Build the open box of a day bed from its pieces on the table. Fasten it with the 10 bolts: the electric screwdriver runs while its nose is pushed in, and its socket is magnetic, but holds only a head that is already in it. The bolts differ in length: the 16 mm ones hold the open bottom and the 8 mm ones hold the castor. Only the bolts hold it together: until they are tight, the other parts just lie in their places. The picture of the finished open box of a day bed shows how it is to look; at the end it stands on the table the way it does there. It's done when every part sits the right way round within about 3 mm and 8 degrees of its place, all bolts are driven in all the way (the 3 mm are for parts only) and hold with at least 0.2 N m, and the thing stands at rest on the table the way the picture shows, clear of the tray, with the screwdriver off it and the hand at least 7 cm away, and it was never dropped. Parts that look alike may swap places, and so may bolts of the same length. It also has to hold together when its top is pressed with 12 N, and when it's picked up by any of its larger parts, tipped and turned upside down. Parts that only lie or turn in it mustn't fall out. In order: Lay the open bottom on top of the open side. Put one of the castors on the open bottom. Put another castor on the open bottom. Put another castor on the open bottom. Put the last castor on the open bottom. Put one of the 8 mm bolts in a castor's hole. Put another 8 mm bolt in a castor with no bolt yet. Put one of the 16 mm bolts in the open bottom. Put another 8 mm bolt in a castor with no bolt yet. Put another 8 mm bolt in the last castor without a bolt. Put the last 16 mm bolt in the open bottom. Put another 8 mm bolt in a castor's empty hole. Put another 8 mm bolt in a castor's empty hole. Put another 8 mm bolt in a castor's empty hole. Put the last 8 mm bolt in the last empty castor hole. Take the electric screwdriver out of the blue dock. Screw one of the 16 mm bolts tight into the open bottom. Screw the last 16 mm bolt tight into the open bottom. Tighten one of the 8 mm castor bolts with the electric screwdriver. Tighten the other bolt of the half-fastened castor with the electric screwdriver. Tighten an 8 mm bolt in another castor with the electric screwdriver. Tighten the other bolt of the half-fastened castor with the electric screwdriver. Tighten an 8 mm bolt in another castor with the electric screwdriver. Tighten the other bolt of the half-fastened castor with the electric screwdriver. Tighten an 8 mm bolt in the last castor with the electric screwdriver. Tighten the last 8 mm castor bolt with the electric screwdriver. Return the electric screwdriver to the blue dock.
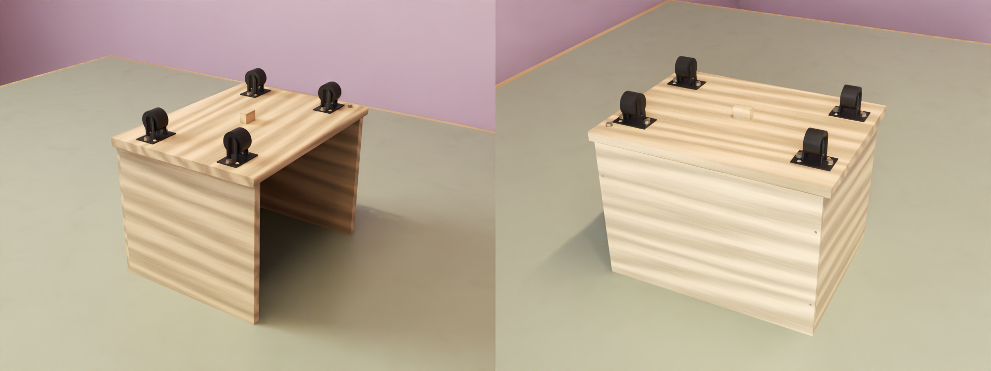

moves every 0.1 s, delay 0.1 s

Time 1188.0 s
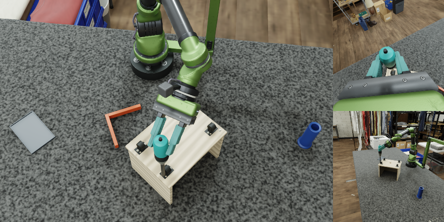C558 R494690343463559428411501546037e487648457

hold
hold
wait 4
R500500500
R500501500
R500503501
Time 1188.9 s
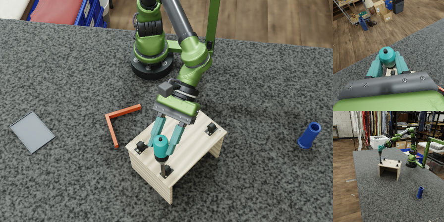C558 R494690343463559428411501546037e487648457

R500504501
R500505500
R500506500
hold
R500505500
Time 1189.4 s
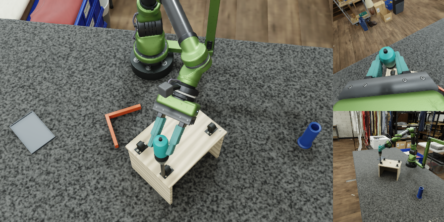C558 R494691344463558428411501546037e487648457

hold
hold
hold
R500505500
hold
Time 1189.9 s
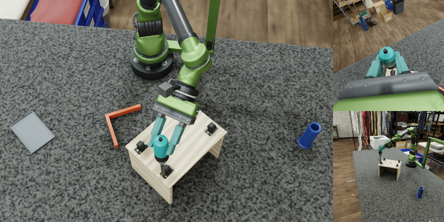C558 R494691344463558428411501546037e487648457

hold
R500506499
hold
hold
hold
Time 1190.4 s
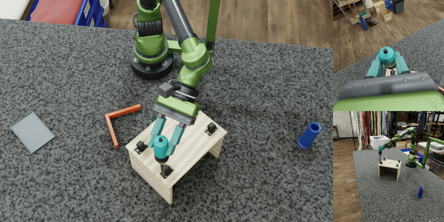C558 R494691344463558428411501546037e488648457

hold
hold
hold
hold
R500506500
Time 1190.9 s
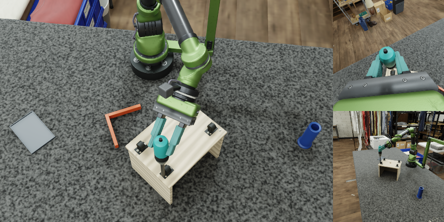C558 R494691344463558428411501546037e488648457

hold
hold
hold
hold
R500505499
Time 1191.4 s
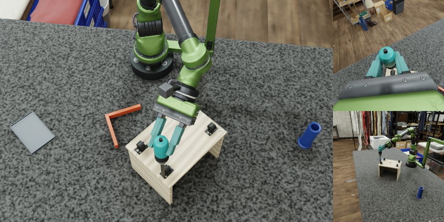C558 R494692344463558428411501546037e488648457

hold
hold
hold
hold
hold
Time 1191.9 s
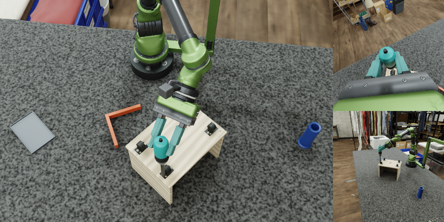C558 R494692343463558428411501546037e488648457

hold
hold
hold
hold
hold
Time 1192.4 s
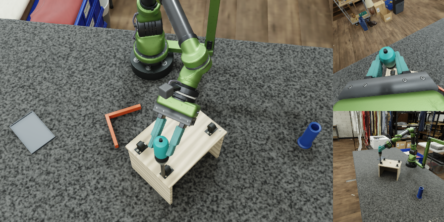C558 R494692343463558428411501546037e488648457

hold
hold
R499505500
hold
hold
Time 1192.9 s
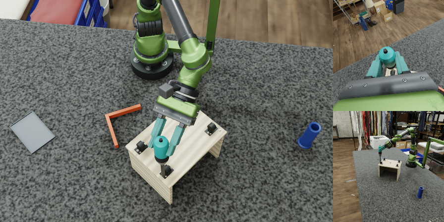C558 R494692343463558428411501546037e488648457

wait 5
R500503500
R500501500
R500500500
R500501500500499499500
R500500500500498499500
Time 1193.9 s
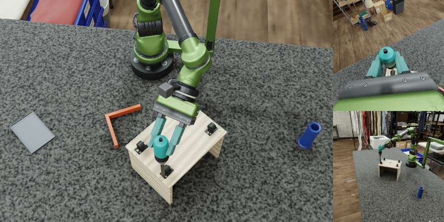C558 R494691344463558428411501546037e488648457

R500497500500498500500
R500495500500498500500
R500492500
R500492500
hold
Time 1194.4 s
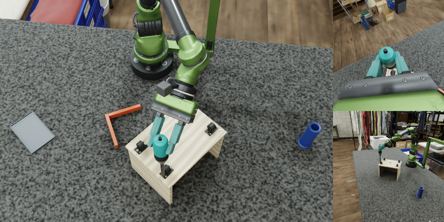C558 R494689343466559427410501543037e487648458

hold
hold
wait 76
R500498500
R500495499
R498491500
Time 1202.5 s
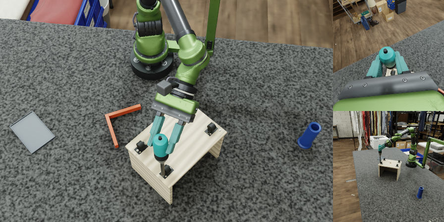C558 R494689343465559427410501543037e487648458

R495485503
R489482510500501500500
R479487520500502500500
R471494527500503500500
R466497531
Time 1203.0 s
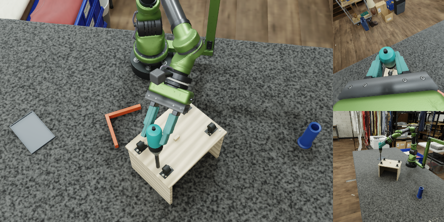C558 R489683348465559427410501545037e485646463

R468499530
R476499523500501500500
R486498514
R493498506
hold
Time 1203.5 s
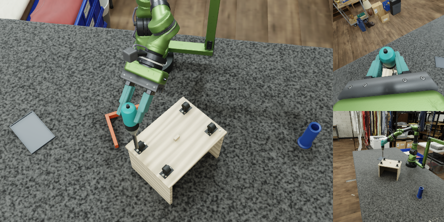C558 R475682361463559428411501546037e483645479

hold
hold
hold
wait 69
R500503501
R500509501
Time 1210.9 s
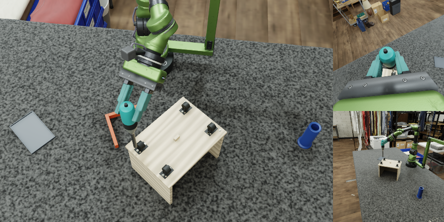C558 R474682361463559428412501547037e483645479

R501513501
R501514501
R502512502
R502507502
R502502501
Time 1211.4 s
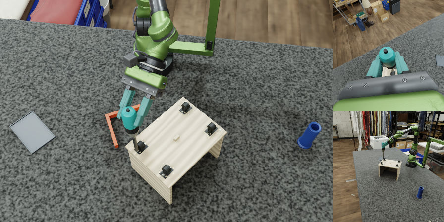C558 R475689362463559428412501547037e483645479

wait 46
R500500500
hold
R500501500
R500502501
R500502501
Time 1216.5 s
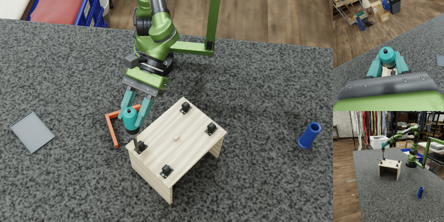C558 R475689362463559428412501547037e483645479

R500501500
R500502500
hold
hold
hold
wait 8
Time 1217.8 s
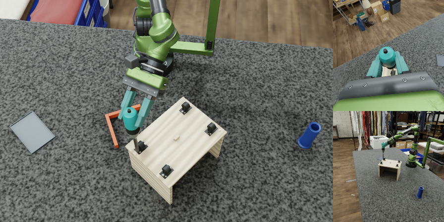C558 R475690362463559428411501547037e483645479

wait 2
R500503500
R500504500
R500505500
R500506500
R500507500
hold
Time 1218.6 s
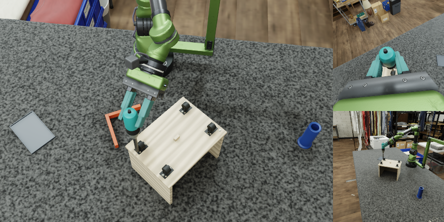C558 R475691362463558428411501546037e483645479

R500506500
hold
hold
hold
R499506500
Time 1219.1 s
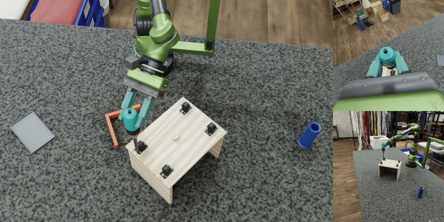C558 R475691362463558428411501546037e483645479

hold
hold
hold
hold
hold
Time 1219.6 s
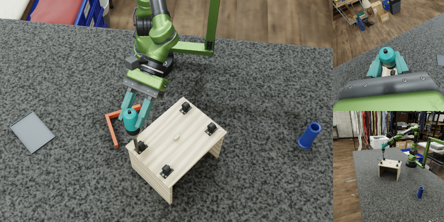C558 R475691362463558428411501546037e483645479

hold
R500504499
hold
hold
hold
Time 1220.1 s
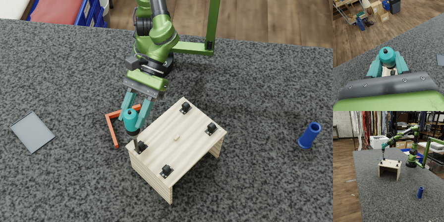C558 R475691362463559428411501546037e483645479

hold
R500505500
hold
hold
hold
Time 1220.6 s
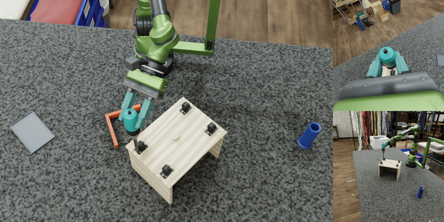C558 R475692362463558428411501547037e483645479

hold
hold
hold
hold
hold
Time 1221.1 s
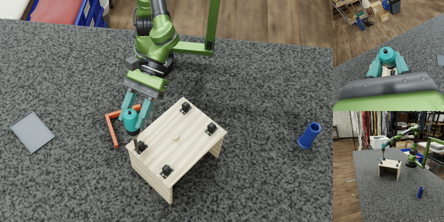C558 R475692362463558428411501547037e483645479

hold
R500505499
hold
hold
hold
